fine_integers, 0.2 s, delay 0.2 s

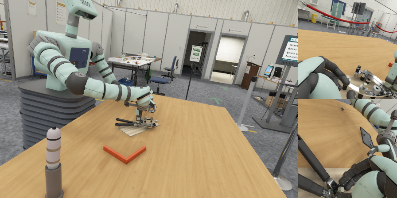R 554 -103 44, 0 1 -100, -18 98 1, 13, tips 12 27 104, 20 52 105, 5 52 105. L 574 17 54, -22 -84 -50, -97 26 0, 5, tips 15 -27 90, 15 -52 92, 5 -36 62. Base. Camera 739 -944 449, -16 94 -30, 97 21 14
55401,-10291,4355,-2883,31282,113,1266,1247,2679,10446,2005,5199,10533,525,5212,10533,57423,1656,5448,13386,-17405,7755,473,1473,-2696,9024,1504,-5211,9171,530,-3647,6242,0,0,0

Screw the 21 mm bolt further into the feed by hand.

55399,-10314,4378,-2834,31309,84,769,1299,3091,10399,2005,4899,10533,525,4912,10533,57408,1634,5458,13383,-17406,7755,425,1492,-2745,9033,1501,-5220,9171,527,-3655,6197,-4,-7,0
